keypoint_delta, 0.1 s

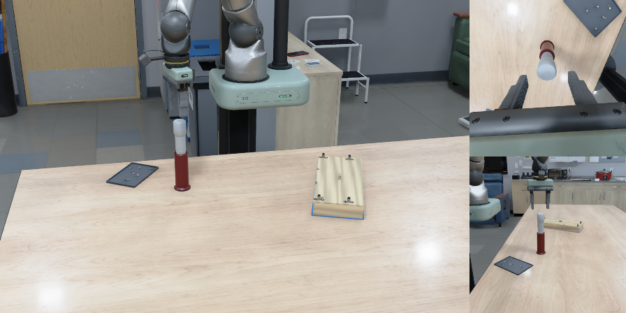R -154 531 1577, 0 100 0, -42 0 91, 60. Base. Camera 771, 0 39 92, 100 0 0

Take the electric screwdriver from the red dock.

R500505500498500504502500496
